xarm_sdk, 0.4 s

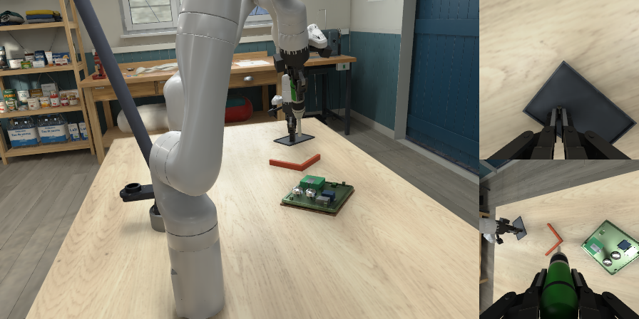R 387 110 1061, 18 44 -88, 4 -90 -44, 37. L 494 548 788, 1 0 -100, 38 93 0, 6. Camera 71 -945 1265, 12 93 -34, 99 -16 -7
right.set_servo_cartesian([387.0, 109.7, 1061.0, -153.6, -10.1, -2.8])
right.set_gripper_position(365)
left.set_servo_cartesian([493.9, 547.7, 788.2, 179.9, 0.3, 157.8])
left.set_gripper_position(60)

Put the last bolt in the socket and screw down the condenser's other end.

right.set_servo_cartesian([386.9, 109.5, 1062.2, -153.4, -10.2, -2.8])
right.set_gripper_position(282)
left.set_servo_cartesian([492.9, 547.3, 786.2, 179.9, 0.2, 157.8])
left.set_gripper_position(0)
